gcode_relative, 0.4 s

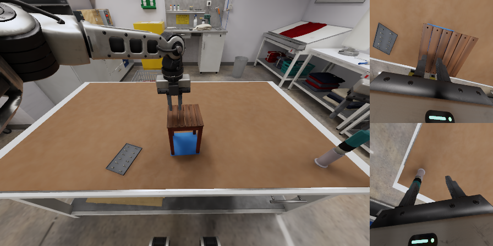R 424 -550 256, 0 0 -100, 68 73 0, 69. L 517 37 241, -1 0 -100, 8 -100 0, 25. Base. Head 0 44. Camera 122 0 535, 72 0 -70, 0 -100 0

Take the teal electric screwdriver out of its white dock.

T1 G91 G1 X-17.2 Y-69.5 Z-5.4 A-0.2 B0.0 C-10.2 S69.6
